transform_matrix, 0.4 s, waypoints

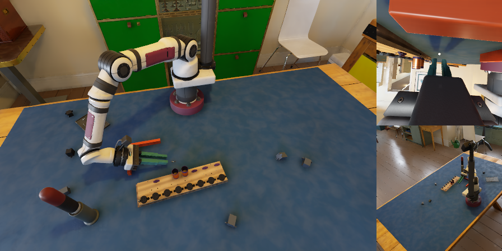R 317 -144 32, 0 88 -47, -100 0 0, 12. Camera 654 -95 614, -63 9 -77, 18 98 -3
matrix: 0.003 -1.000 -0.004 0.317 -0.469 -0.005 0.883 -0.144 -0.883 -0.001 -0.469 0.032; gripper: 0.012

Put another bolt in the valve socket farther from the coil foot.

matrix: 0.003 -1.000 -0.002 0.317 -0.422 -0.003 0.907 -0.146 -0.907 -0.002 -0.422 0.024
